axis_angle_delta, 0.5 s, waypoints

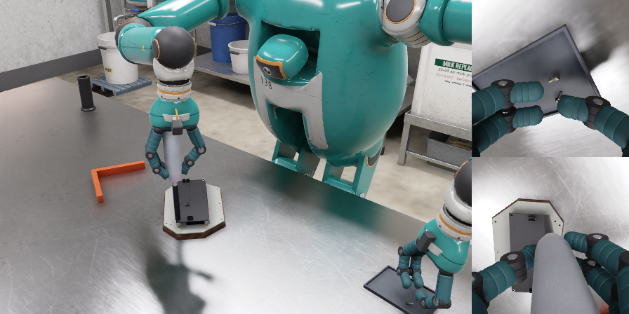R 499 8 152, 6 -3 -100, 81 -58 6, 18, tips 0 -17 143, 12 19 145, -12 16 145. L 375 454 21, 8 -23 -97, 64 76 -13, 10, tips 0 14 129, 12 -13 131, -12 -13 131. Base. Camera 1029 642 608, -66 -59 -47, -66 75 -1

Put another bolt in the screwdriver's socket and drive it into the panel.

right position: -0.1 -0.1 -0.4; rotation: -0.84 0.35 -0.42 0.2; gripper: 0.4; thumb: 0.0 2.6 -1.4; index: 0.0 -2.6 -1.1; middle: 0.0 -1.9 -0.8
left position: 0.0 0.0 0.0; gripper: 1.1; thumb: 0.0 0.0 0.0; index: 0.0 0.0 0.0; middle: 0.0 0.0 0.0
